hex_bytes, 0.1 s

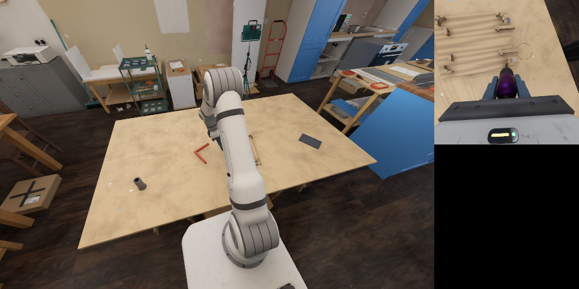R 28 662 604, 38 92 -14, -3 -14 -99, 35. Base. Head -19 48. Camera 824, 0 74 67, 100 0 0

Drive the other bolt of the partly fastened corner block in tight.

7FF7FF7EE800800800FF5800800800800800
